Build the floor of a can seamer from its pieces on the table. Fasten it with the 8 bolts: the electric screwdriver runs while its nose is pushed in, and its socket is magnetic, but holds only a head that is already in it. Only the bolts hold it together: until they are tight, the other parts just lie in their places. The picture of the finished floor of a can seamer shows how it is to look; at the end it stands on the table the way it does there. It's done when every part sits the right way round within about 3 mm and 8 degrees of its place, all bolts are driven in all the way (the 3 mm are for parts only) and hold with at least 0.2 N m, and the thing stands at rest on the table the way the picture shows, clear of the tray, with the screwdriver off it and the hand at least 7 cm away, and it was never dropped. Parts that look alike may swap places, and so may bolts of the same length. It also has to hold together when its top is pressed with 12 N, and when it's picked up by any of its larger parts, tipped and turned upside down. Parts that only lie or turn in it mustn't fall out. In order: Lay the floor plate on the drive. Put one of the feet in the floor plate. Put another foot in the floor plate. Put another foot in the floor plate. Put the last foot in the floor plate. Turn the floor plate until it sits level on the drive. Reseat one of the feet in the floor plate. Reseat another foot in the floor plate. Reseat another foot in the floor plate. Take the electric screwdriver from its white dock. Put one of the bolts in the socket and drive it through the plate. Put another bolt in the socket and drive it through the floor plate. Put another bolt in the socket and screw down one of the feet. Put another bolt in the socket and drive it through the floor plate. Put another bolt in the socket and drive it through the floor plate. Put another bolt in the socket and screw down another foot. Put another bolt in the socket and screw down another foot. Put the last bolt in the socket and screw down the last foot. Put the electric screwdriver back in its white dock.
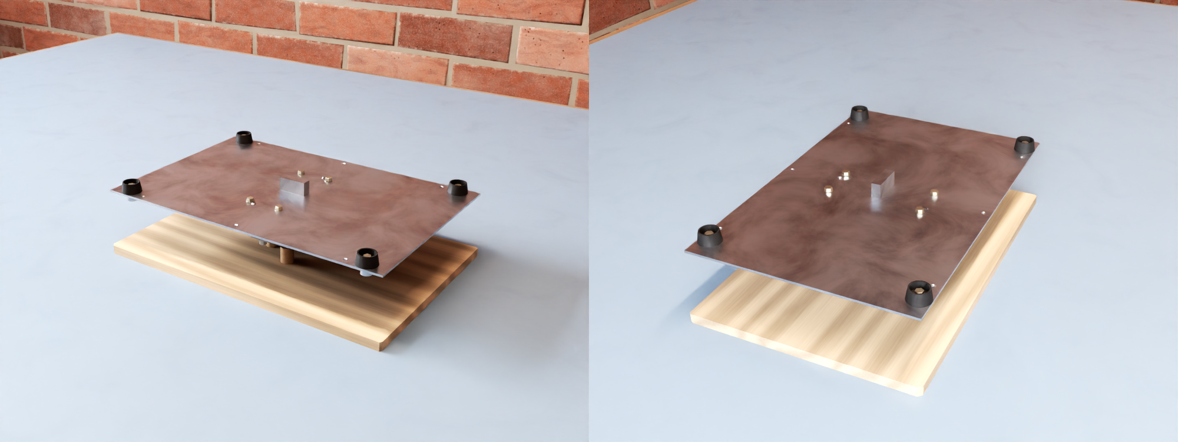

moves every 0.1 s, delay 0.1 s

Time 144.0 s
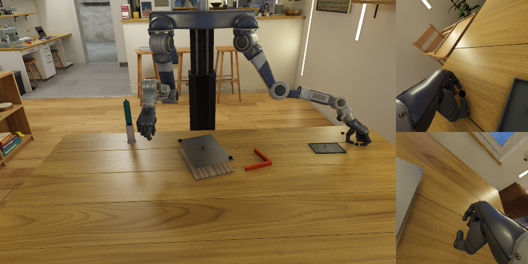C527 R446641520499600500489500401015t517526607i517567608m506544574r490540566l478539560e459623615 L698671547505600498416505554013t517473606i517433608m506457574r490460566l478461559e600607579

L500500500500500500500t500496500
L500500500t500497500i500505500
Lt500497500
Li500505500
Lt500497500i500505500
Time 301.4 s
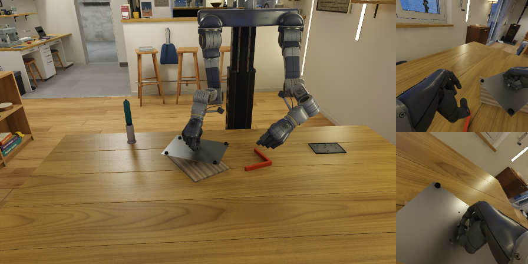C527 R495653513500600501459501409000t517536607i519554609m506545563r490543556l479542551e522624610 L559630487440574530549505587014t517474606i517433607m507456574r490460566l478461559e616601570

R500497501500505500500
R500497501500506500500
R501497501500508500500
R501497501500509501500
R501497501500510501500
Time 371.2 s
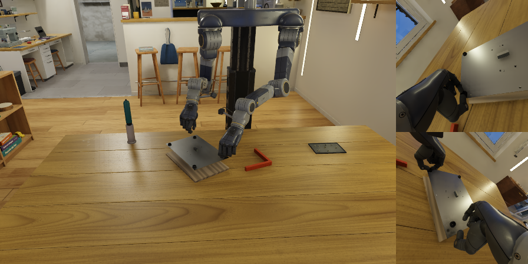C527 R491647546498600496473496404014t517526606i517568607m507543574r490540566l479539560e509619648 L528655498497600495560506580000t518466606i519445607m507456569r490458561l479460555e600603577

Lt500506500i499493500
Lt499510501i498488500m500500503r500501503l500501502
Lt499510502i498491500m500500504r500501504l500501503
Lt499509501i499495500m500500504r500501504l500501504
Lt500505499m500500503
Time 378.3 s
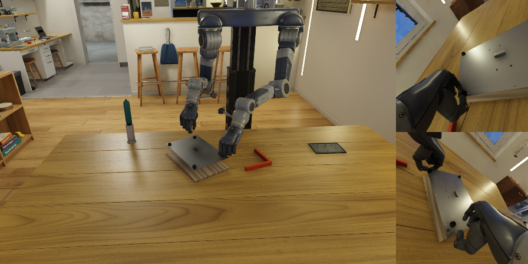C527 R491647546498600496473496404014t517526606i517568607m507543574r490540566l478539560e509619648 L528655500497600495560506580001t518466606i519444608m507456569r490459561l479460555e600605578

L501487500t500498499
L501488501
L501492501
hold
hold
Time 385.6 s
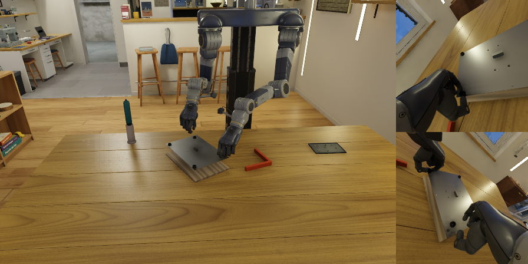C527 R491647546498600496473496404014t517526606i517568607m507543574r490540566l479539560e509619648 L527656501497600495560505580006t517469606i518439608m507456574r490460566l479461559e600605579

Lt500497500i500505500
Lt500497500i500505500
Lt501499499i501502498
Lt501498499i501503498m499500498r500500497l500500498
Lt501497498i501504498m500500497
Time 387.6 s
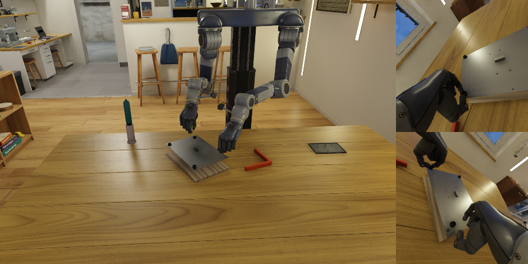C527 R491647546498600496473496404014t517526606i517568607m507543574r490540566l478539560e509619648 L527650501497600495560505580000t518466606i519445607m507456568r490459560l479460555e600605578

Lt500505501i499496500
Lt500508500i499490500m500500501r500500501l500500501
Lt499509500i498487500m500500503r500500502l500501502
Li498488500m500500504l500501503
Lt500501501i498492500m500500504r500501504l500501503
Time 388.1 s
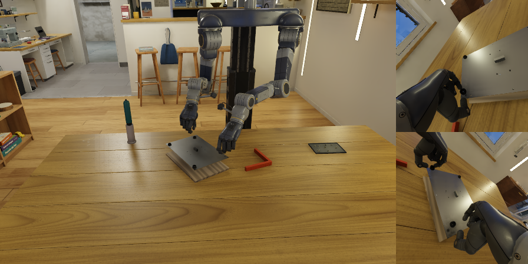C527 R491647546498600496473496404014t517526606i517568607m507543574r490540566l478539560e509619648 L527650501497600495560505580017t517475606i517431607m507456571r490459562l479461557e600605578

Lr500501504
Lt500498500m500500502
Li500501500l500500501
Li500502500
Li500503500
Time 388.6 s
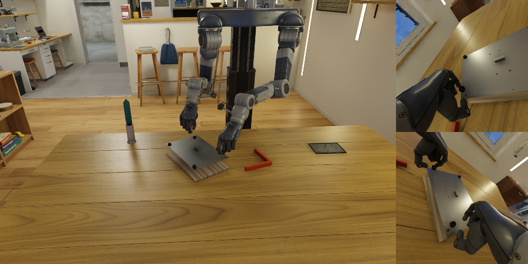C527 R491647546498600496473496404014t517526606i517568607m507543574r490540566l478539560e509619648 L527650501497600495560505580016t517474606i517428608m507456574r490460566l478461559e600605578

Li500503500
Li500503500
hold
Li500502500
hold
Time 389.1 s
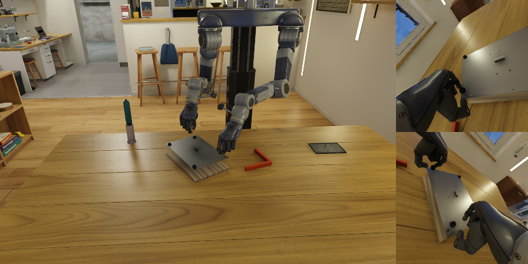C527 R491647546498600496473496404014t517526606i517568607m507543574r490540566l478539560e509619648 L527650501497600495560505580014t517474606i517432608m507456574r490460566l478461560e600605578

hold
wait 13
Li499499500
hold
hold
hold
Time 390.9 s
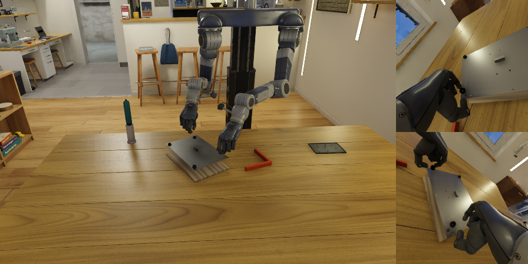C527 R491647546498600496473496404014t517526606i517568607m507543574r490540566l478539560e509619648 L527650501497600495560505580014t517474606i517432608m507456574r490460566l478461560e600605578

hold
hold
Li500501500
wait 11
Li500500499
hold
hold
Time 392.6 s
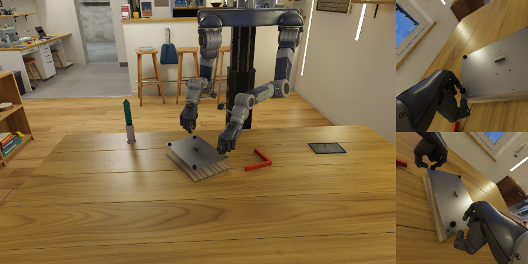C527 R491647546498600496473496404014t517526606i517568607m507543574r490540566l478539560e509619648 L527650501497600495560505580014t517474606i517433607m507456574r490460566l478461560e600605578

hold
hold
hold
Li499499501
hold
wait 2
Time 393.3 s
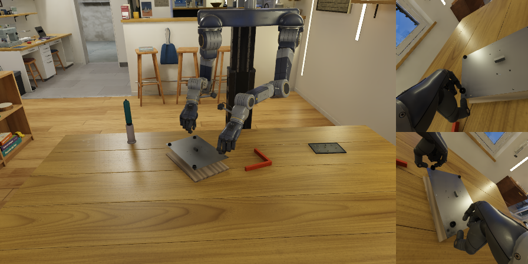C527 R491647546498600496473496404014t517526606i517568607m507543574r490540566l478539560e509619648 L527650501497600495560505580015t517474606i517432608m507456574r490460566l478461560e600605578

hold
Li500501500
hold
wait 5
Li500500499
hold
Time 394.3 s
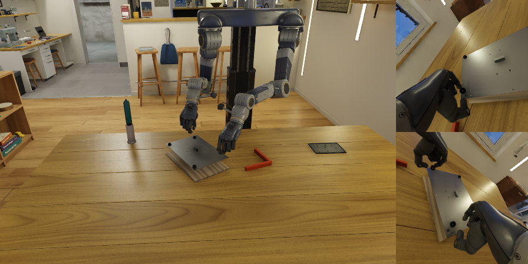C527 R491647546498600496473496404014t517526606i517568607m507543574r490540566l478539560e509619648 L527650501497600495560505580014t517474606i517433608m507456574r490460566l478461560e600605578

hold
hold
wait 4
Li500500501
hold
hold
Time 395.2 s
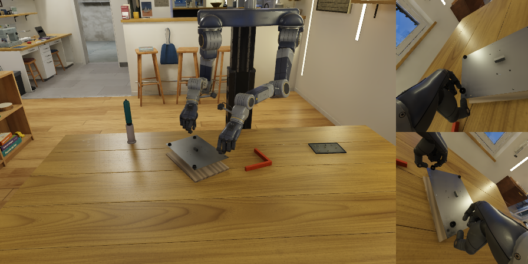C527 R491647546498600496473496404014t517526606i517568607m507543574r490540566l478539560e509619648 L527650501497600495560505580014t517474606i517432608m507456574r490460566l478461560e600605578

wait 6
Li500501499
hold
hold
hold
hold
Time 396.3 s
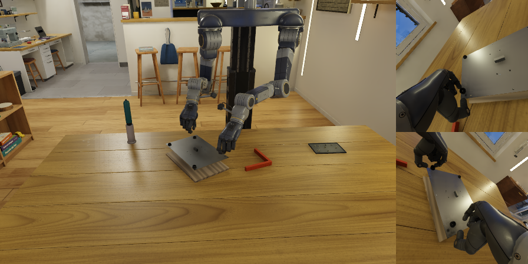C527 R491647546498600496473496404014t517526606i517568607m507543574r490540566l478539560e509619648 L527650501497600495560505580014t517474606i517433607m507456574r490460566l478461560e600605578

hold
Li499500500
hold
Li499499500
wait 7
Li499501500
hold
hold
Li500501500
hold
hold
hold
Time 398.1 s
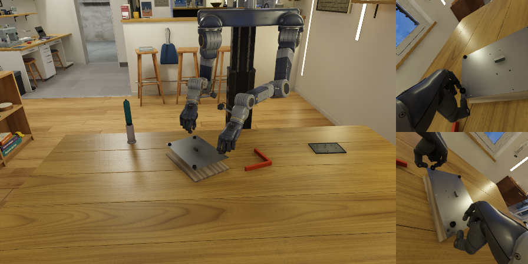C527 R491647546498600496473496404014t517526606i517568607m507543574r490540566l478539560e509619648 L527650501497600495560505580014t517474606i517433608m507456574r490460566l478461560e600605578

hold
Li499499500
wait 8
Li500501500
hold
hold
hold
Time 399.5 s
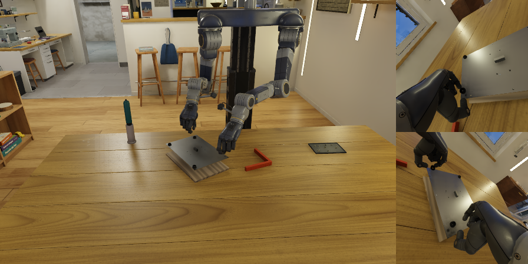C527 R491647546498600496473496404014t517526606i517568607m507543574r490540566l478539560e509619648 L527650501497600495560505580014t517474606i517433608m507456574r490460566l478461560e600605578

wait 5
Li499499500
hold
Li500499500
hold
hold
hold
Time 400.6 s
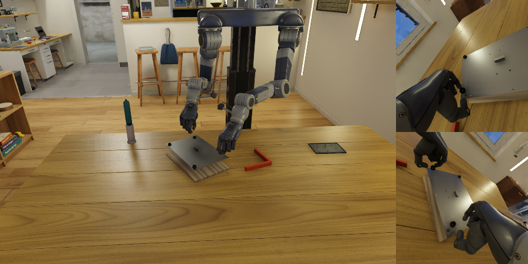C527 R491647546498600496473496404014t517526606i517568607m507543574r490540566l478539560e509619648 L527650501497600495560505580014t517474606i517432608m507456574r490460566l478461560e600605578

hold
Li500501499
hold
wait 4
Li499500501
hold
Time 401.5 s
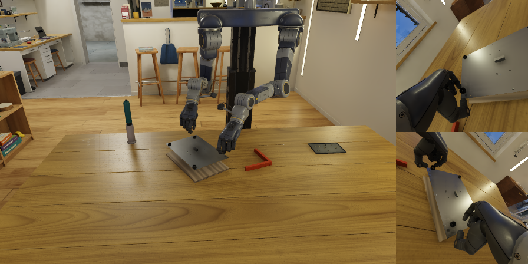C527 R491647546498600496473496404014t517526606i517568607m507543574r490540566l478539560e509619648 L527650501497600495560505580014t517474606i517433607m507456574r490460566l478461560e600605578

hold
Li500501500
L499500503
L497502505
L493502507
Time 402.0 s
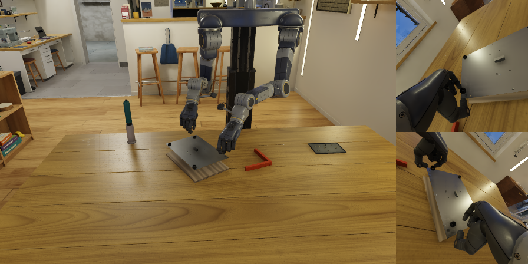C527 R491647546498600496473496404014t517526606i517568607m507543574r490540566l478539560e509619648 L527651501497600495560505580014t517474606i517433608m507456574r490460566l478461560e600605579

L491501509
L489500511
L489500512i500500499
L489500511
L489500510i500499499
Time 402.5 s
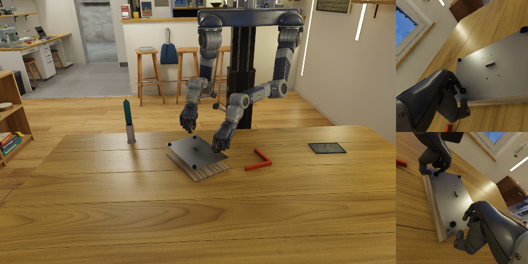C527 R491647546498600496473496404014t517526606i517568607m507543574r490540566l478539560e509619648 L521652506497600495560506580014t517474606i517433608m507456574r490460566l478461560e598605580

L489500510
L490500510
L492502508
L496505505i499500501
L499506502
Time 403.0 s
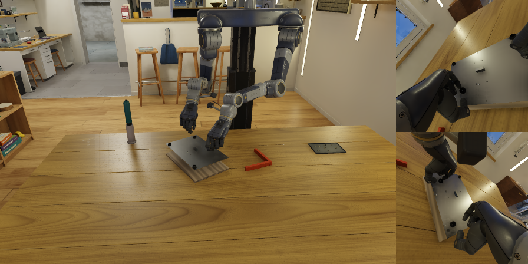C527 R491647546498600496473496404014t517526606i517568607m507543574r490540566l478539560e509619648 L515653510497600495560505580014t517474606i517432607m507456574r490460566l478461560e595605581

L501505502
L501503501i500501500
L501502501
L500502501
L500501500
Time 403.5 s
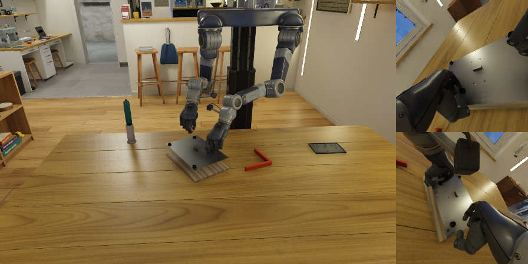C527 R491647546498600496473496404014t517526606i517568607m507543574r490540566l479539560e509619648 L515655511497600495560506580014t517474606i517432608m507456574r490460566l478461560e595605582

L499499499
L499499498
L499499498
L499499498
L499497499
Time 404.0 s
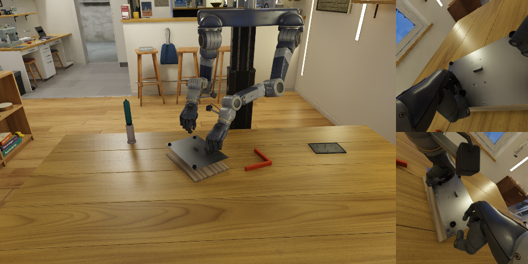C527 R491647546498600496473496404014t517526606i517568607m507543574r490540566l479539560e509619648 L514656509497600495560505580014t517474606i517433608m507456574r490460566l478461560e594604581

L500494500
L502490501
L505486501
L510484503
L513483505
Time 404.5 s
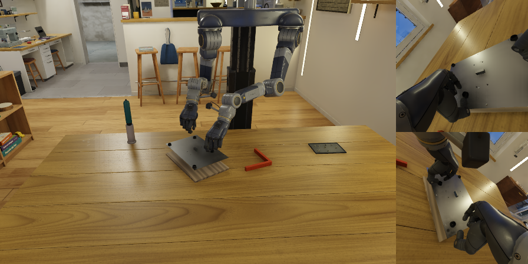C527 R491647546498600496473496404014t517526606i517568607m507543574r490540566l479539560e509619648 L515651509497600495560506580014t517474606i517433608m507456574r490460566l478461560e595605581

L512487505
hold
L502499501
hold
hold
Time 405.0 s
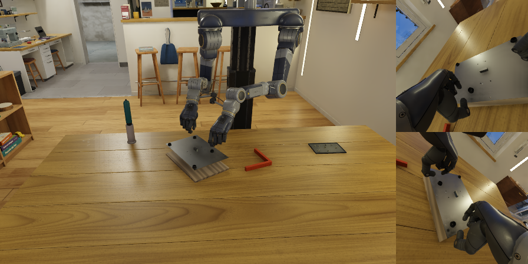C527 R491647546498600496473496404014t517526606i517568607m507543574r490540566l479539560e509619648 L519647510497600495560506580014t517474606i517433608m507456574r490460566l478461560e598606582

hold
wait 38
L500500501
L496504500
L490510499
L489513499
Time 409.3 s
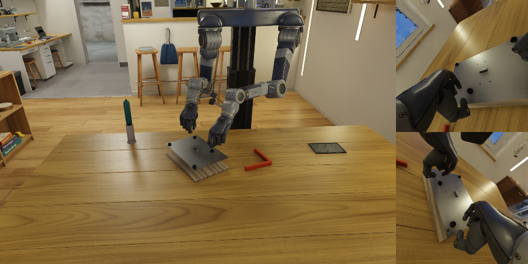C527 R491647546498600496473496404014t517526606i517568607m507543574r490540566l479539560e509619648 L517649510497600495560505580014t517474606i517433608m507456574r490460566l478461560e596605581

L492514499
L496511500
L499508501
L501503501
hold
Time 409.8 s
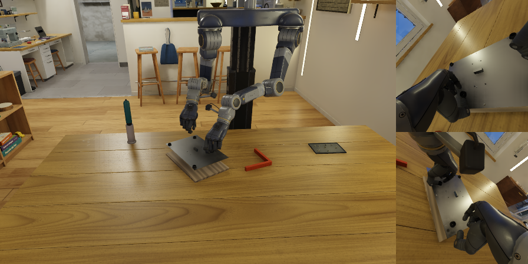C527 R491647546498600496473496404014t517526606i517568607m507543574r490540566l479539560e509619648 L514655509497600495560505580014t517474606i517433608m507456574r490460566l478461560e593604581

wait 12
Lt500499501i500502500
Lt501495500i501505500
Li501505500
Li501505500
Lt500498500i500505500
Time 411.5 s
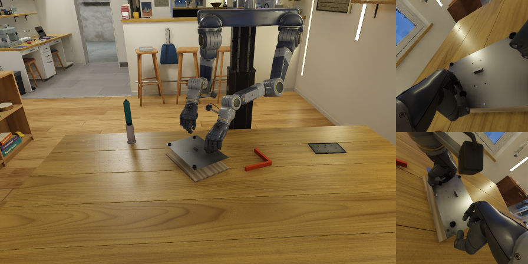C527 R491647546498600496473496404014t517526606i517568607m507543574r490540566l479539560e509619648 L514655509497600495560505580007t518469606i518438608m507456574r490460566l478461560e594604581

Li500505500
Lt500498500i501505500
Lt500497500i500501500
Lt500500499i500502499
L501500501t500499499i500502498m500500497r500499498l501500498
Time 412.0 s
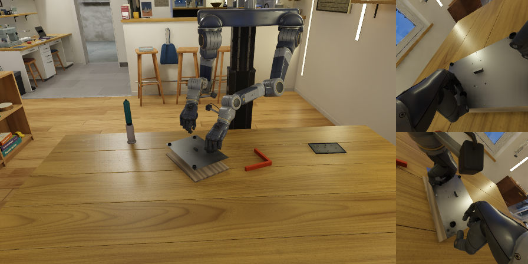C527 R491647546498600496473496404014t517526606i517568607m507543574r490540566l479539560e509619648 L514655509497600495560506580004t517468607i518441608m507456574r490460566l478461560e594604581

Lt500498499i500504498r500500497
Lm500500497l501500497
Lm500500497r500500497
Ll500499498
Li501504498m500500498
L501496501r500499499
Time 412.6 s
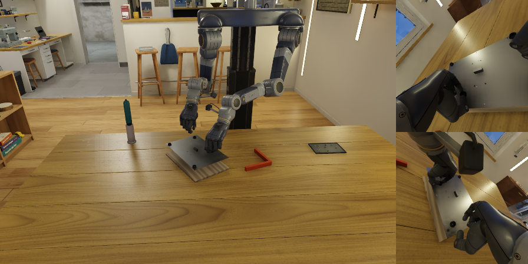C527 R491647546498600496473496404014t517526606i517568607m507543574r490540566l479539560e509619648 L514655509497600495560506580003t517467607i518442608m507456569r490459562l479460556e594604581

L501491501l500500499
L501491501
hold
hold
hold
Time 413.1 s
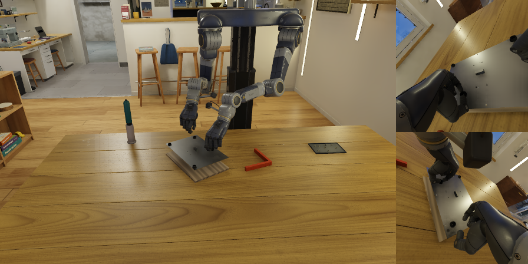C527 R491647546498600496473496404014t517526606i517568607m507543574r490540566l479539560e509619648 L514652510497600495560505580003t518467607i519442608m507456569r490459561l479460555e594604581

L500499501
hold
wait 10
Li500503499
hold
hold
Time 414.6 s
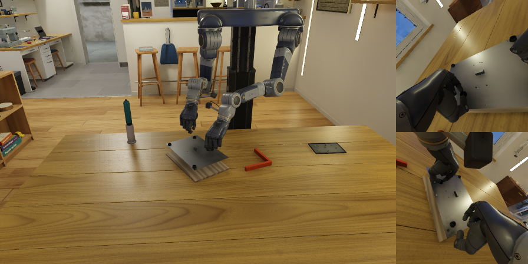C527 R491647546498600496473496404014t517526606i517568607m507543574r490540566l479539560e509619648 L514652510497600495560505580003t518467607i518442609m507456569r490459561l479460555e594604581

hold
hold
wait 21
L503499499
L509499494501500500500
L515498489502500499500
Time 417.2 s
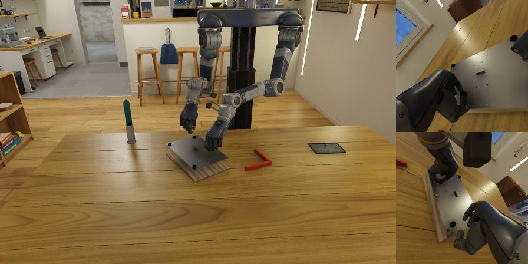C527 R491647546498600496473496404014t517526606i517568607m507543574r490540566l479539560e509619648 L515652508497600496560505580003t518467607i518442609m507456569r490459561l479460555e594603580

L518498487
L519498487501500499500
L519499488502500499500
L517499488
L514500490501500500500
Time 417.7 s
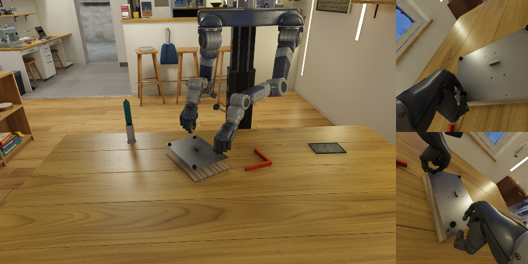C527 R491647546498600496473496404014t517526606i517568607m507543574r490540566l479539560e509619648 L525652501499600499560501580003t518467607i518442609m507456569r490459561l479460555e597602577

L510500493501500499500
L505499498
L502499501500500500500
hold
hold
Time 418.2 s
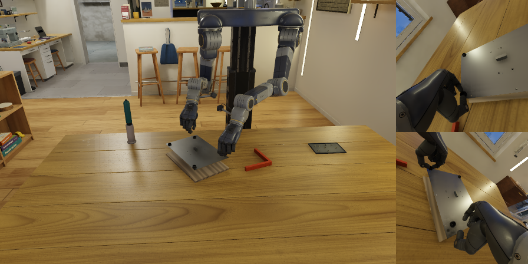C527 R491647546498600496473496404014t517526606i517568607m507543574r490540566l479539560e509619648 L527652499500600500560500580003t518467607i518442609m507456569r490459561l479460555e598602576

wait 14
L501500501
L501503500501500501500
L500505500
L500505501
L500504501t500499499i500502499
Lt500499500i500501500
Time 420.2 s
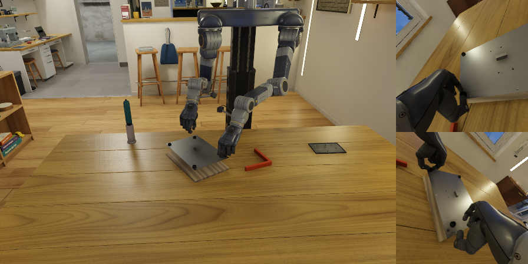C527 R491647546498600496473496404014t517526606i517568607m507543574r490540566l479539560e509619648 L527654499499600501560500580003t518467607i518442609m507456569r490459561l479460555e597601576

Lt500502500i500498500
Lt500504501i500497500
Lt500505501i499495500
Lt500506500i499491500m500500503r500501502l500500502
Lt500503499i499493499m500500504r500501504l500501503
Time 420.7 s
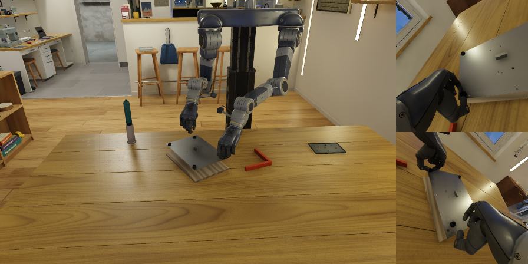C527 R491647546498600496473496404014t517526606i517568607m507543574r490540566l479539560e509619648 L527655499499600501560500580009t518471608i518438609m507456569r490459561l479460555e597601576

Lm500500504r500501504l500501504
Lm500500503r500500503
Ll500500502
L502494501
L505484501e506499496
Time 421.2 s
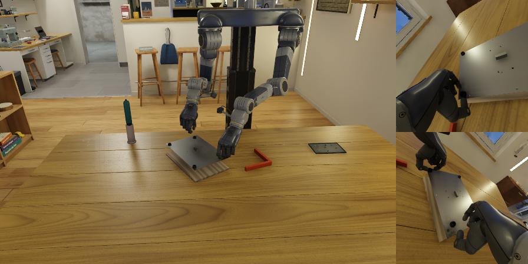C527 R491647546498600496473496404014t517526606i517568607m507543574r490540566l479539560e509619648 L527655499499600501560500580014t518474606i517432608m507456574r490460566l479461559e597601576

L507479500
L509480499
L509485500
hold
hold
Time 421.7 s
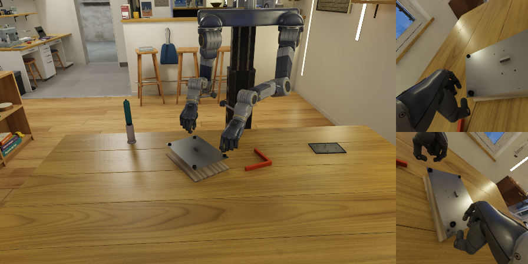C527 R491647546498600496473496404014t517526606i517568607m507543574r490540566l479539560e509619648 L531646498499600501560500580014t518474606i517432608m507456574r490459566l479461559e601602575

hold
hold
hold
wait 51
R504506497
R507516493
